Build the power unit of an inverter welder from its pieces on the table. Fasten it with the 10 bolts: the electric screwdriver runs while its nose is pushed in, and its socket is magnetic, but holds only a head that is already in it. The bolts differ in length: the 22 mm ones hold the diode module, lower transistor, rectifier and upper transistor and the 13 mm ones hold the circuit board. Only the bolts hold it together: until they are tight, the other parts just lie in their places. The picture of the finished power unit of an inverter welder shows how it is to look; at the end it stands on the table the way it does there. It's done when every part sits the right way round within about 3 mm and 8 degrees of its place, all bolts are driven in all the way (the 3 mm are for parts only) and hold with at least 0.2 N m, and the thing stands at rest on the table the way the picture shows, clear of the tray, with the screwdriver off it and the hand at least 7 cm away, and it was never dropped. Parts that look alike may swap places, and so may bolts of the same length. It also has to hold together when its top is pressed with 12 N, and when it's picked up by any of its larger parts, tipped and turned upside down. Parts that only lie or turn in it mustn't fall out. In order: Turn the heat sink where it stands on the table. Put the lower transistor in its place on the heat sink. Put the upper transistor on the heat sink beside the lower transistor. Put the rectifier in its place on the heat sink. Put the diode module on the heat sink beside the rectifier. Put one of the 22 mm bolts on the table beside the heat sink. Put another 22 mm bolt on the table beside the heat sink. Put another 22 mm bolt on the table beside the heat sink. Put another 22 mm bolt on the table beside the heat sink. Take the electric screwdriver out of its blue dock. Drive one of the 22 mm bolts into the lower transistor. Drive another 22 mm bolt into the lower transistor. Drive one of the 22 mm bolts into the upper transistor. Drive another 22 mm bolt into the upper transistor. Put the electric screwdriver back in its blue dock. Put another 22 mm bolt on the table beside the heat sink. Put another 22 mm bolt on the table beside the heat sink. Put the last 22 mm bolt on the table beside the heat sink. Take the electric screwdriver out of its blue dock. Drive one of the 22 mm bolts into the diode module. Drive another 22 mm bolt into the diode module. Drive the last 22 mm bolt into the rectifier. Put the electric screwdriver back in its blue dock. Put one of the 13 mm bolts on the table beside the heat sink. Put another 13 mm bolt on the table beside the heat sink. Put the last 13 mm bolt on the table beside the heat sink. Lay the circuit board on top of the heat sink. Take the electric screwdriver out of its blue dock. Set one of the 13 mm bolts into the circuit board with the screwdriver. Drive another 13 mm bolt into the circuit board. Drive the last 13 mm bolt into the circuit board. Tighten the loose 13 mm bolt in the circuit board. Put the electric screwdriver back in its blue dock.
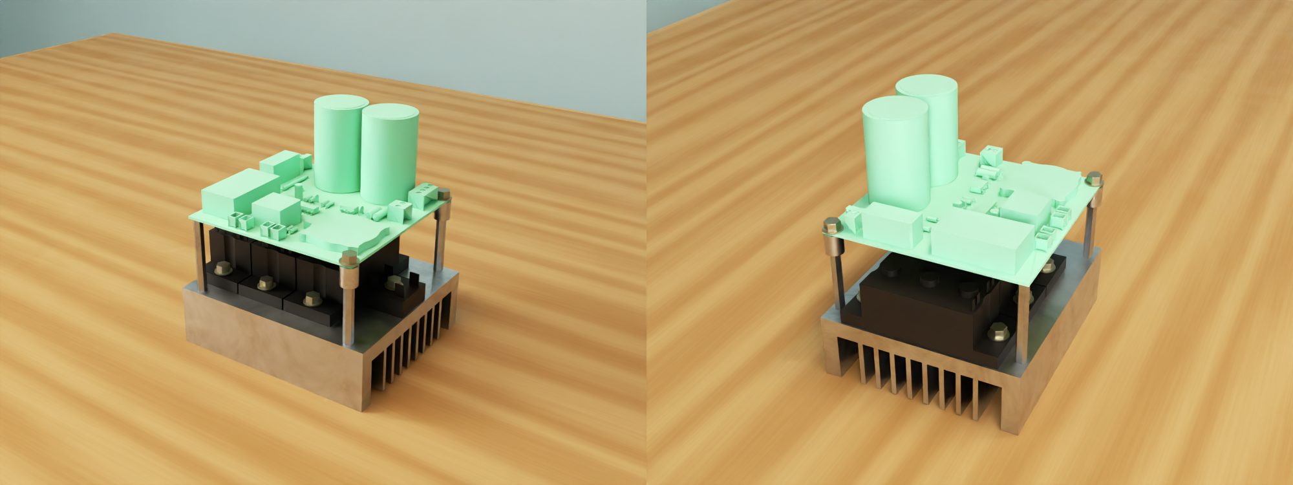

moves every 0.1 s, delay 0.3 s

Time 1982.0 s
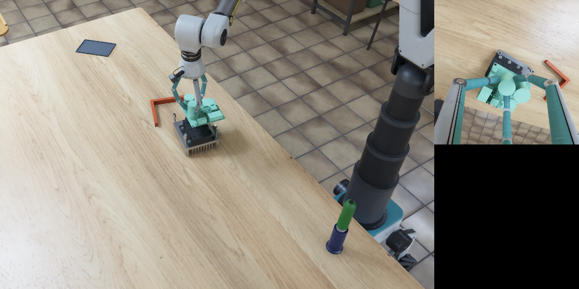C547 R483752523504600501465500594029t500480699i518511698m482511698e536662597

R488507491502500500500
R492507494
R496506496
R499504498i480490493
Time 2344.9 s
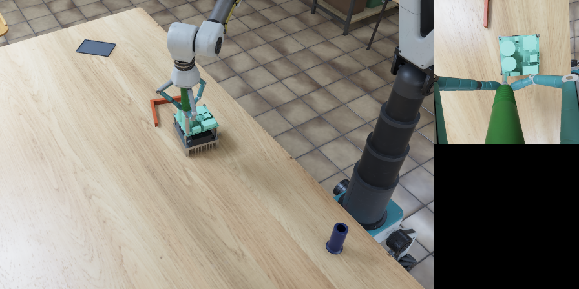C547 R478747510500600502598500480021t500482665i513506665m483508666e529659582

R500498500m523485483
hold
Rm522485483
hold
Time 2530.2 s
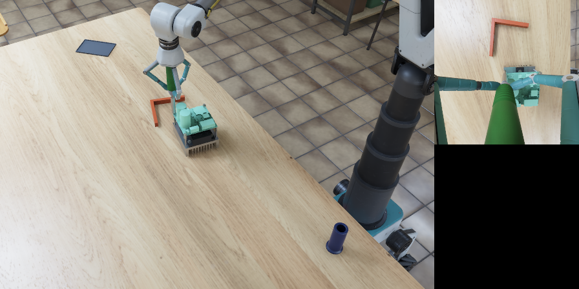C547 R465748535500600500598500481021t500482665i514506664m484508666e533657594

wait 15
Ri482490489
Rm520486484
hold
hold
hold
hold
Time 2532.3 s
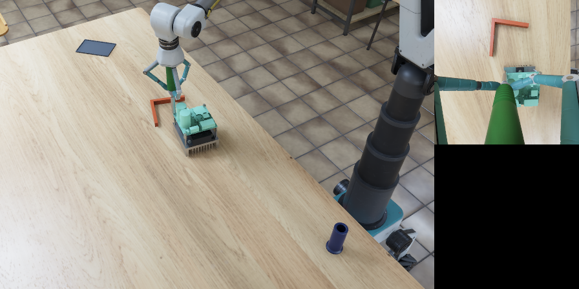C547 R465748535500600500598500481021t500482665i514506664m484508666e533657594

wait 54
R502501500
R502502500
hold
R503502500500501500500
hold
hold
R503502501500501500500
hold
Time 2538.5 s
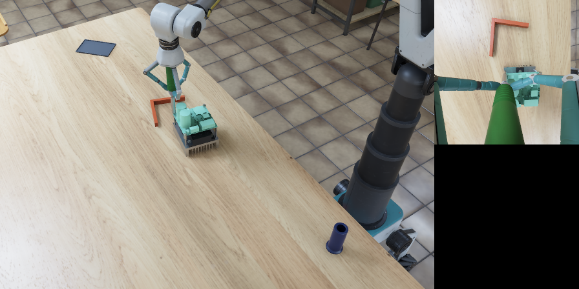C547 R465749535500600500598500481021t500482665i513506664m484507666e533657594

R502502500
R502502500
R502502500500501500500
hold
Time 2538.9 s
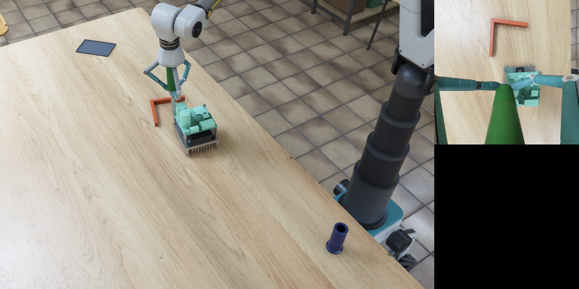C547 R466749535500600500598500480021t500482665i513506664m484507665e533657594

hold
R502503500500501499500
hold
hold
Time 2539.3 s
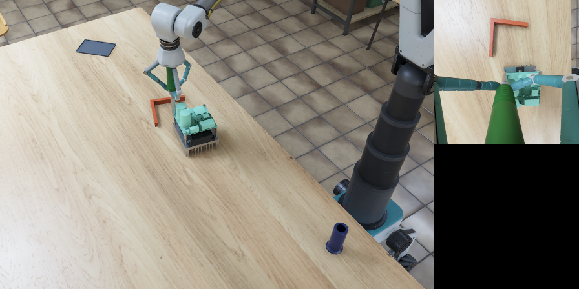C547 R466749535499600500598501479021t500482665i513506664m484507665e533657594

R502503500500501500500i482489488
hold
hold
hold
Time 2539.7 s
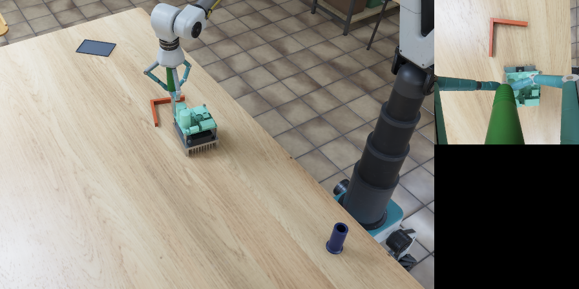C547 R466749535500600499598500478021t500482665i513506664m484507665e533657594

R502503500501501500500
Re498499498
hold
R503503501500501500500
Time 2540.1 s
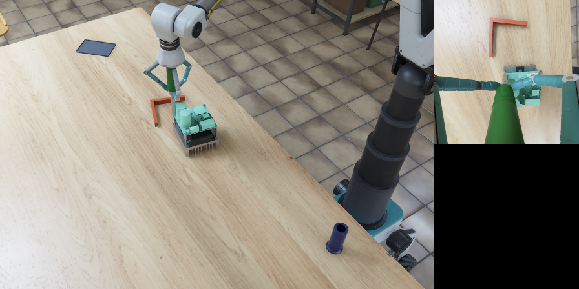C547 R466749535500600499597500477021t500482665i513506664m484507665e533657594

hold
R503503501500501499500
R503504500
Rt500517490m520487485
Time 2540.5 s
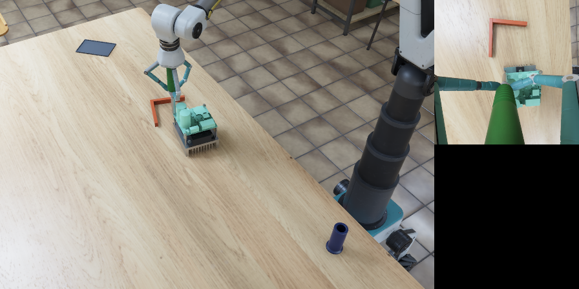C547 R466749535499600500597501476021t500482665i513506665m484507665e533657594

hold
R503504500500501500500
hold
R504504500500501500500
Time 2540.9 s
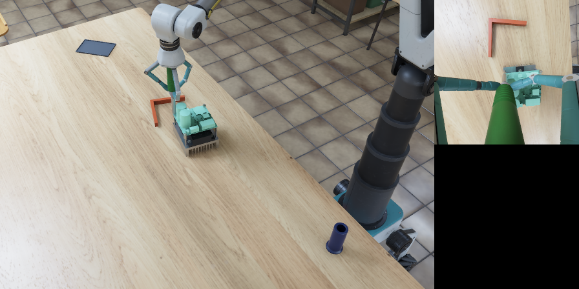C547 R466749535500600499597500476021t500482665i513506664m484507665e533657594

hold
hold
R503504499500501499500
hold
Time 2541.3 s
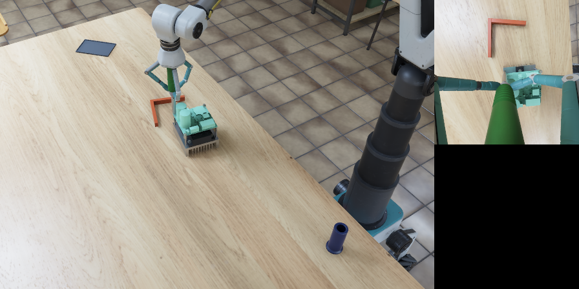C547 R466750535499600499597501475021t500482665i513506665m484507665e533657595

hold
R503504500500501499500
hold
R504504500500501500500
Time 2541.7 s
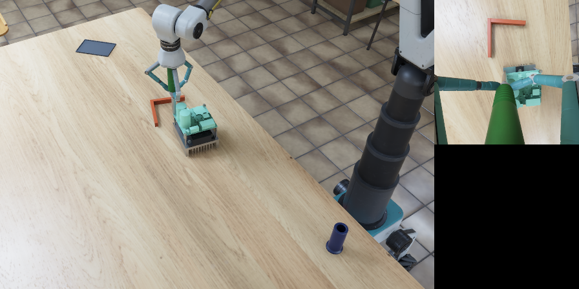C547 R466750535499600499597501474021t500482665i513506665m484507665e533657595

hold
hold
R503504500500501499500
hold
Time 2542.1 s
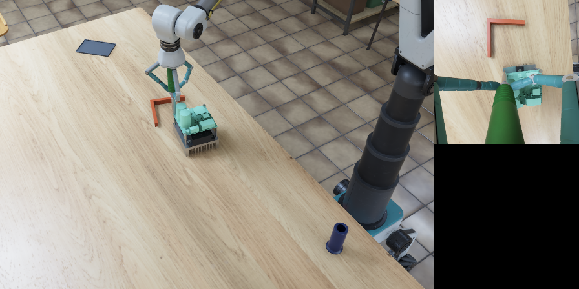C547 R466750535499600499596501473021t500482665i513506665m484507665e533657595

R503504499
hold
R503504499500501499500
hold
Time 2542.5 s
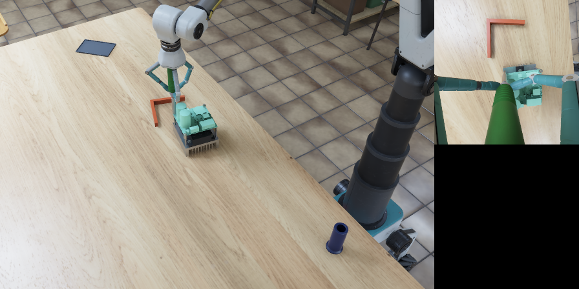C547 R466750535499600499596501472021t500482665i513506665m484507665e533657595

R503504500
Ri482489487
R503504500500501500500
hold
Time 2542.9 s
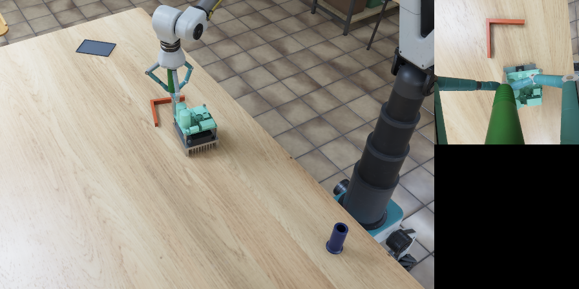C547 R466750535499600500596501471021t500482665i513506665m484507666e533657594

hold
R503504500500501499500
hold
Rt500517490i480491487m518485485
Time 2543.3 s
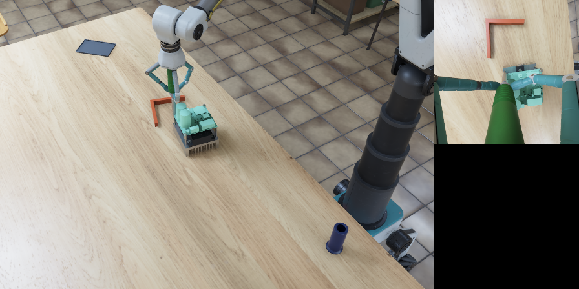C547 R466751535499600500596501470021t500482665i514506664m484507665e533657594

R502498500500500500500i477494487m515483485
Ri480491487
R501498499
hold
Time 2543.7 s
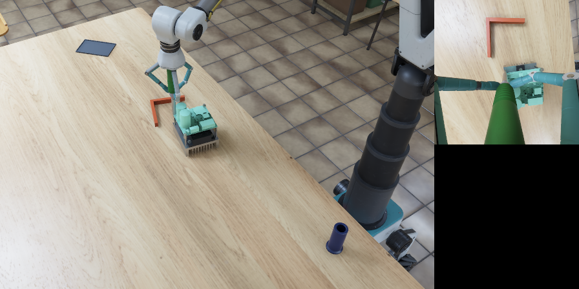C547 R466751535499600499595501470021t500481665i515505664m486508665e533657594

hold
hold
hold
hold
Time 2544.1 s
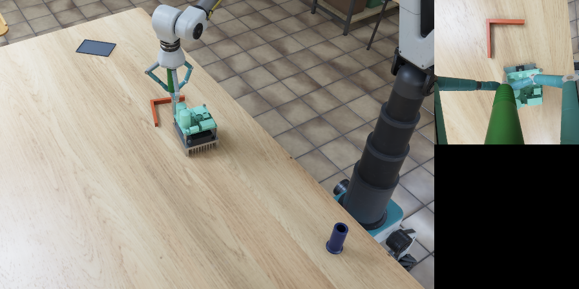C547 R466750535499600499596501471021t500481665i514506665m485508665e533657594

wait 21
Rm518485486
hold
hold
hold
hold
hold
hold
hold
hold
hold
Ri481490486
hold
hold
Rm517484486
hold
hold
hold
hold
